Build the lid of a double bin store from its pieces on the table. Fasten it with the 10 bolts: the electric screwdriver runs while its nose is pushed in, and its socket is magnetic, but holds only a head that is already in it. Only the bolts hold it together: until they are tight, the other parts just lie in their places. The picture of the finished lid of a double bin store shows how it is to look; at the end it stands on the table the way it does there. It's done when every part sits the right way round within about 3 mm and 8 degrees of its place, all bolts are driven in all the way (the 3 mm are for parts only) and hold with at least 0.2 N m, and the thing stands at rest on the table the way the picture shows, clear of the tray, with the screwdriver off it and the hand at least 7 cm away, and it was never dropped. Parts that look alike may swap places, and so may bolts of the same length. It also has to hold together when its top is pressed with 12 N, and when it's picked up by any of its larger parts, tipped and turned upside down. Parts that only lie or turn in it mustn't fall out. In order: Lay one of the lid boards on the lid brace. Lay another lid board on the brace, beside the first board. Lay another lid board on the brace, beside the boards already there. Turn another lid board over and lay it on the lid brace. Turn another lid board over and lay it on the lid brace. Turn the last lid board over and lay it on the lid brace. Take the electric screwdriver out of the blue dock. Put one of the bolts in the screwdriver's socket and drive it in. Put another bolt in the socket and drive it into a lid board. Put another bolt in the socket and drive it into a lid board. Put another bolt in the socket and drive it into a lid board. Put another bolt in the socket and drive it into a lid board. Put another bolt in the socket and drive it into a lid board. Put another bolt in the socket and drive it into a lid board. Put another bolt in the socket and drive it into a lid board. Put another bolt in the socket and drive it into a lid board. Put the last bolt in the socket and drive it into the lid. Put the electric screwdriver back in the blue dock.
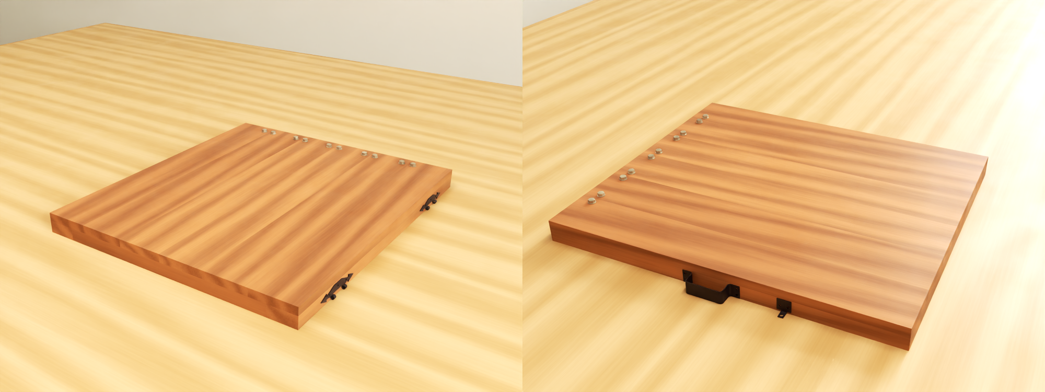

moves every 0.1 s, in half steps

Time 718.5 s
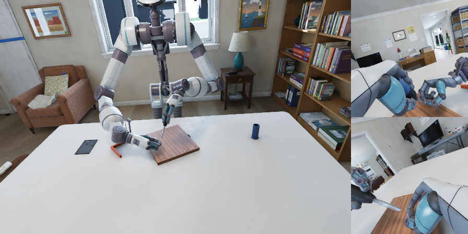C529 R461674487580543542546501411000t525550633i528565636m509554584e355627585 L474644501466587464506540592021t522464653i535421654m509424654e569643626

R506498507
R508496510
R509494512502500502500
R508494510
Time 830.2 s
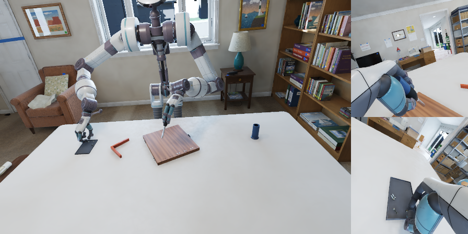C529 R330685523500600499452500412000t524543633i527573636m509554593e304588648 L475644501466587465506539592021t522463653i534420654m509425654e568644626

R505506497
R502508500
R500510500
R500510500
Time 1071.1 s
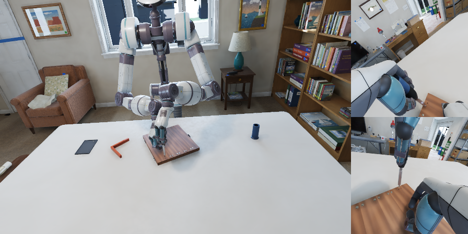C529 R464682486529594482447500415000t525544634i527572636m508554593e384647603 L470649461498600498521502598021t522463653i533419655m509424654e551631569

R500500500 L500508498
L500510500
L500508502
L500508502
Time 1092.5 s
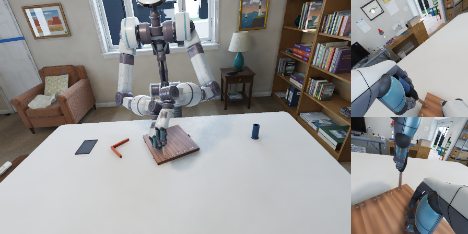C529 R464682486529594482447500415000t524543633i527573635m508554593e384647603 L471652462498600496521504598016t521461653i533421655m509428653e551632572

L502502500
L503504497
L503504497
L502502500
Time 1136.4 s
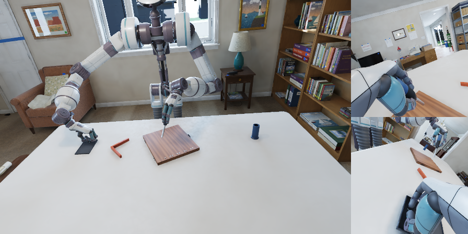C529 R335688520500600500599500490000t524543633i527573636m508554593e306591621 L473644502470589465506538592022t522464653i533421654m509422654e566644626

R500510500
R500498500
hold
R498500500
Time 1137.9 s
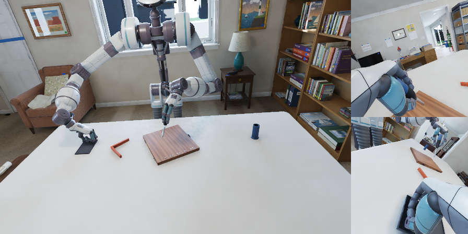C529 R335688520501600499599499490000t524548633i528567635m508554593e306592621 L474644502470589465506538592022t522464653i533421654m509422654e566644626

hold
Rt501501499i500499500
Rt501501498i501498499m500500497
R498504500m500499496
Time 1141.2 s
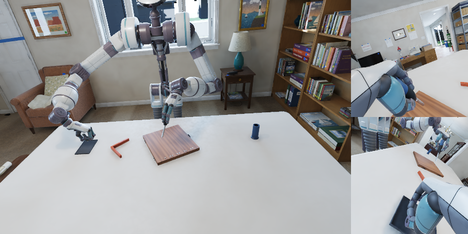C529 R334683517501600499600499501000t524550633i528566635m509554585e307591618 L473644502470589465506539592022t520464653i534422654m509422654e566645626

R495498478502472502500
R495498477500468502500
R495500478500468502500
R495502478500468502500
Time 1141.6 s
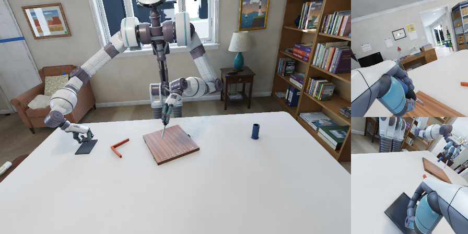C529 R333683513501600500597500524000t524550633i528566635m509554585e311595608 L473644502470589465506539592022t520464653i534422654m509422654e566645626

R496504480500468502500 Lt505468489
R496506480500470502500
R495510485500476502500i501497498
R498510488502482502500
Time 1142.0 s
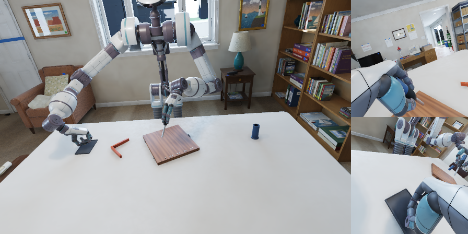C529 R332685509500600500590500543000t524550633i528566635m508554585e316597598 L473644502470589465506538592022t521464653i534422654m509422654e566645626

R498508492500490502500
R499506496500494500500
hold
R500500500
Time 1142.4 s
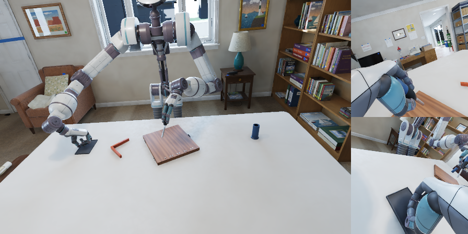C529 R332686508500600500588500547000t524550633i528566635m508554585e318598595 L473644502470589465506539592022t521464653i534422654m509422654e566645626

R500500500500500502500
R500500500
Lt505468488
hold
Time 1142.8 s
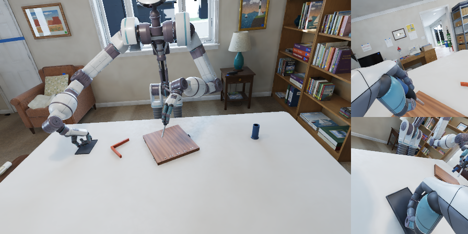C529 R332686508500600500588500547000t524550633i528566635m508554585e318598595 L473644502470589465506538592022t521464653i534422654m509422654e566644626

R500502500
R500506500
R500508500
R500508500t500502500
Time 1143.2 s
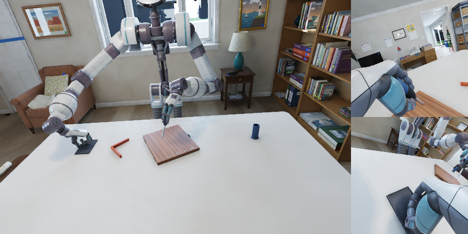C529 R331687508500600500588500547000t524550633i528566635m508554585e318598595 L473644502470589465506538592022t522464653i534421654m509422654e566644626

R500508500
R500508500
R500508500
R500506500
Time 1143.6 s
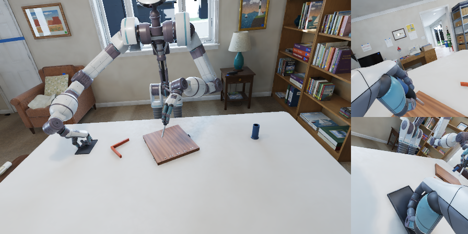C529 R331688508500600500588500547000t524550633i528566635m508554585e319599594 L473644502470589465506539592022t522464653i534421654m509422654e566644626

R500500500t500501500i500499500
Rt500499500i500501500
hold
Rt500498500i500502500
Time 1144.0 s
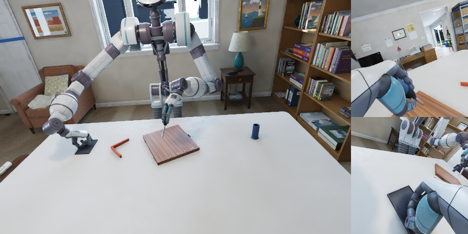C529 R331688508500600500588500547000t524549633i528566634m508554585e319599594 L473644502470589465506538592022t522464653i534421654m509422654e566644626

Rt500498500
Rt500496500i499504500
Ri499504500
hold
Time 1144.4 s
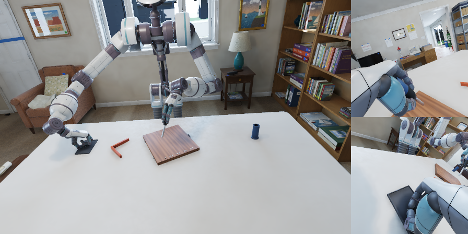C529 R331688508500600500588500547000t524546633i527570634m508554585e319599594 L473644502470589465506538592022t522464653i534421654m509422654e566644626

Ri500501500
R500496500
R500492500
R500486500m500500503
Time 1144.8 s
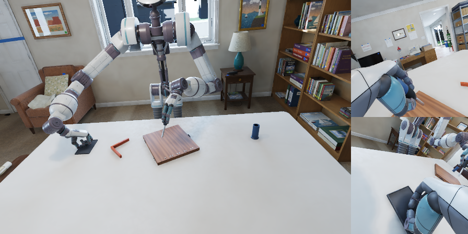C529 R331687508500600500588500547000t524545633i528571634m508554585e318598595 L473644502470589465506539592022t522464653i534421654m509422654e566644626

R500482500m500500505
R500484500i499501501m500500506
Rm500500504
Rm500500503
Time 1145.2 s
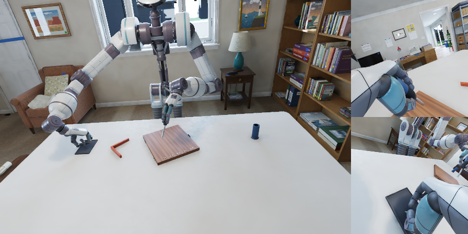C529 R332685508500600500588500547000t524545633i527572635m508554591e317597595 L473644502470589465506539592022t522464653i534421654m509422654e566644626

hold
hold
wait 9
R498500498
R495500495500502500500
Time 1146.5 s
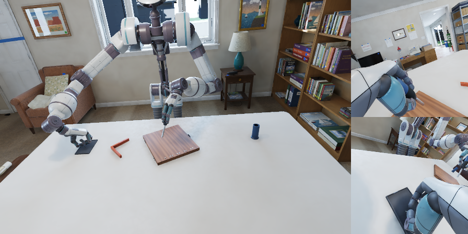C529 R331685508500600500588500547000t524545633i527572635m509554592e318597595 L473644502470589465506539592022t522464653i534421654m509422654e566644626

R494500489500506500500
R491500486500512500500
R486500483500518500500
R484500481502526498500
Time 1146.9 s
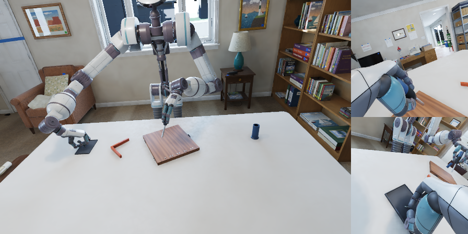C529 R329685504500600501593500537000t524545633i527572635m509554592e318598594 L473644502470589465506538592022t522464653i534421654m509422654e566644626

R483500479502532498500
R483500479500534500500
R484498481500536500500
R484498483500536498500
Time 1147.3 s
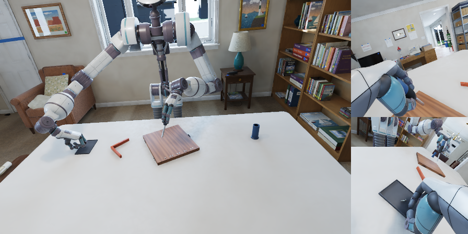C529 R325685500502600502599498511000t524545633i527572635m509554592e319599594 L473644502470589465506538592022t522464653i534421654m509422654e566644626

R484500483500536498500
R484500481500536498500
R484498481498536500500
R486500483498536500500
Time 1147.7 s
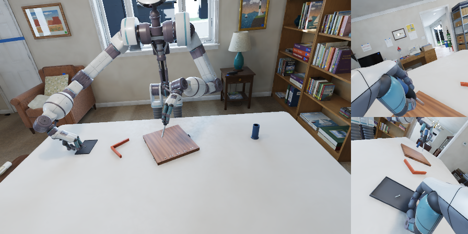C529 R322685496503600502599498484000t524545633i527572635m509554592e318599597 L473644502469589465506538592022t522464653i534421654m509422654e566644626

R486498483498536498500e488496521
R484500483500536498500
R482498483498536498500
R484500483498536498500
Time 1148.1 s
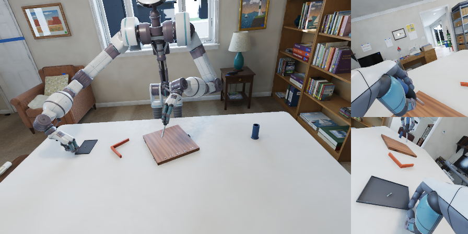C529 R318684492504600501591496458000t524545633i527572635m509554592e316599601 L473644502469589465506538592022t522464653i534421654m509422654e566644626

R484498483498536498500
R486498483498536498500
R485498485498536498500
R485498487498536498500
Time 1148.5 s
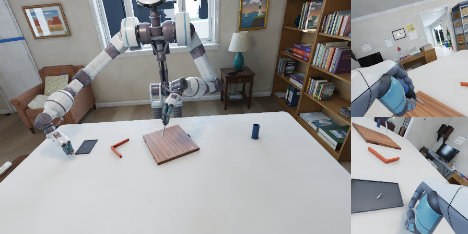C529 R315684488506600499576495435000t524545633i527572635m509554592e315599605 L473644502469589465506538592022t522464653i534421654m509422654e566644626

R485498489498536498500
R489498494498536498500
R490498500498536500500
R493498504498536500500e479482543
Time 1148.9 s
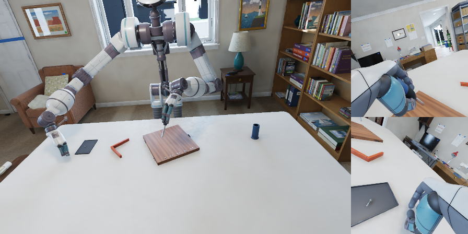C529 R313684487506600497555494417000t524545633i527572635m509554592e312598612 L473644502469589465506538592022t522464653i534421654m509422654e566644626

R498498509498538498500
R501500516498536498500
R504498520496536501500
R508498521496536501500
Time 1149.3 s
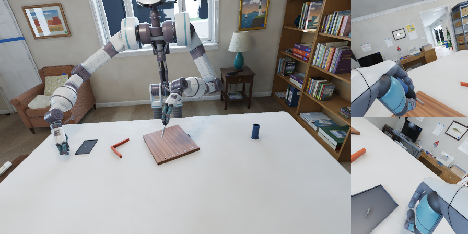C529 R313683490505600494529493405000t524545633i527572635m509554592e307593621 L473644502469589465506539592022t522464653i534421654m509422654e566645626

R511500524498536498500
R511500524498536498500
R513500524498536498500
R515500523498536498500
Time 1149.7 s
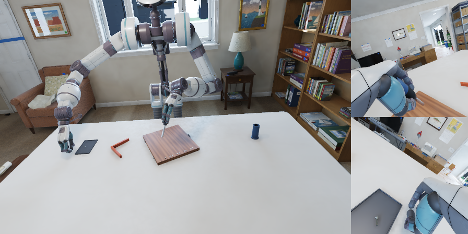C529 R315683495504600492503492400000t524545633i527572635m509554592e303588629 L473644502469589465506538592022t522464653i534421654m509422654e566645626

R513498522498536498500
R512498520498536500500e521542543
R512500520498536500500
R512500520498538500500
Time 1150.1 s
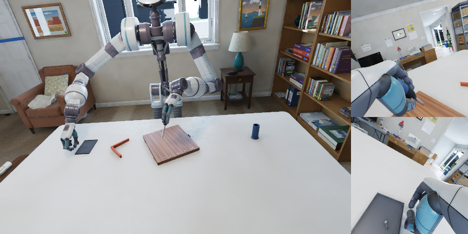C529 R318683499503599489476490403000t524545633i527572635m509554592e307595638 L473644502469589465506539592022t522464653i534421654m509422654e566644626

R511500522498538500500
R511500522498538502500
R513500522500536502500
R515502521500536502500
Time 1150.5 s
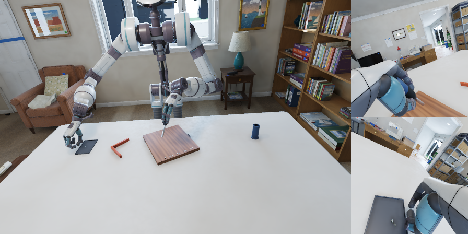C529 R320682504499599487451489414000t524545633i527572635m509554592e317609646 L473644502469589465506538592022t522464653i534421654m509422654e566644626

R512502520500538502500
R513504522500538502500e553556509
R515502521498536502500
R515502521500536502500
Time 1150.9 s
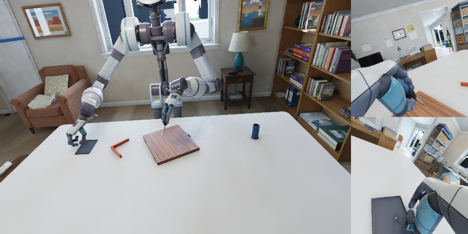C529 R323682508495599486429487431000t524545633i527572635m509554592e328621649 L473644502470589465506539592022t522464653i534421654m509422654e566644626

R515504523500536502500
R515502521500534502500
R517502521500530502500
R515502521502524502500e530524496
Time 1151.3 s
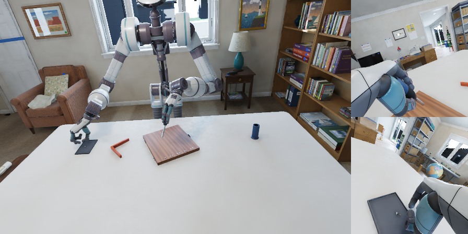C529 R325682513492599486415486450000t524545633i527572635m509554592e339631650 L473644502470589465506538592022t522464653i534421654m509422654e566644626

R514504517502516502500
R511502512
R508502509502502500500
hold
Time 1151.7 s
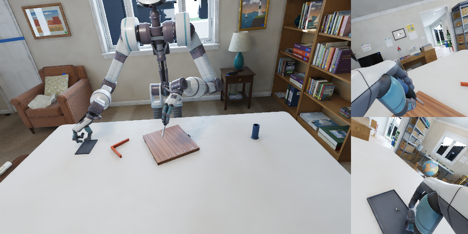C529 R327682516491599488412486454000t524545633i527572635m509554592e342633650 L473644502470589465506539592022t522464653i534421654m509422654e566645626

hold
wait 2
Li497516494
hold
hold
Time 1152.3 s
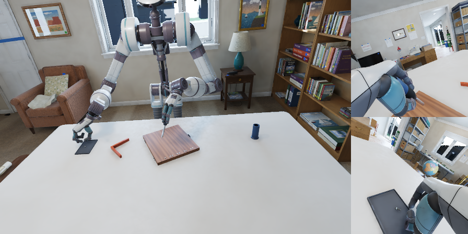C529 R327683516491599488412486454000t524545633i527572635m509554592e342633650 L473644502470589465506538592022t522464653i534421654m509422654e566645626

hold
hold
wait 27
R500500498t500499500i500501500
R503502495500498500500
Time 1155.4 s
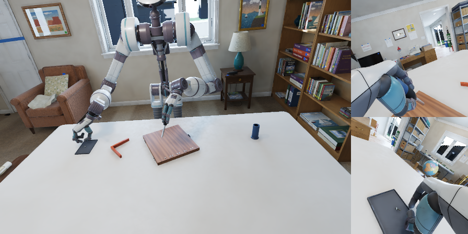C529 R327683515491599488412486454000t524545633i527572635m509554592e342633650 L473644502470589465506539592022t522464653i534421654m509422654e566645626

R505504493
R504504491500496500500
R504502491500496500500
R504502491500496500500
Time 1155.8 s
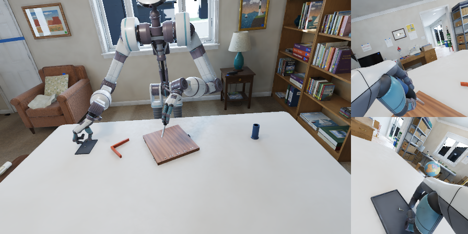C529 R328683514491599488414486451000t524544633i527573635m508554593e342633649 L473644502470589465506538592022t522464653i534421654m509422654e566645626

R504504491500496498500
R504504491498496498500
R506504491498496500500
R506504491500496500500
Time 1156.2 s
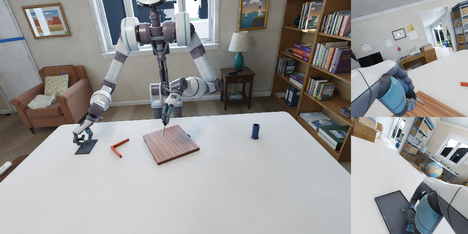C529 R330684511491599487415486449000t524544633i527573635m508554593e342633648 L473644502470589465506538592022t522464653i534421654m509422654e566645626

R504504491500496500500
R504506491500496500500
R503508495
R500510498
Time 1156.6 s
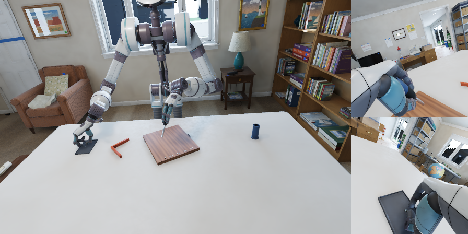C529 R330686510492599487416486447000t524544633i527573635m508554593e342633647 L473644502470589465506538592022t522464653i534421654m509422654e566645626

R500510500
R500510500
R500510500
R500510500
